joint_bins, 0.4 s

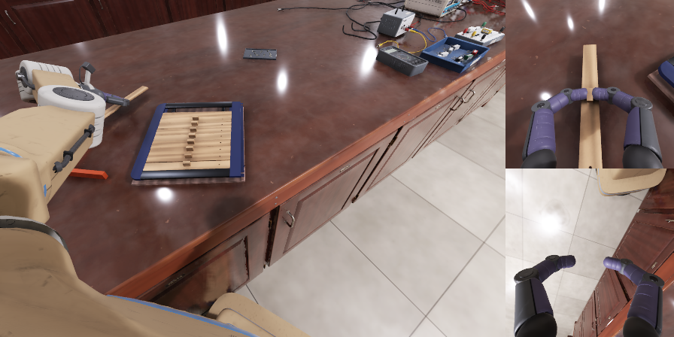R joints 140 39 -128 92 -84 34 53, 414 -366 175, 0 0 -100, 17 99 0, 39, tips 0 -28 130, 0 27 131. L joints 68 35 81 46 33 -78 -23, 483 729 29, 79 3 -62, 4 -100 0, 3, tips 0 10 129, 0 -9 130. Torso joints 359. Base. Head 28 50. Camera 106 37 462, 56 30 -77, 47 -88 0

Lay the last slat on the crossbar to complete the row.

129 128 128 128 127 129 127 78 128 128 128 128 128 128 129 128 126 129 129 126 129 0 128 128 128 128 128 128 128 128 128 128 128 128
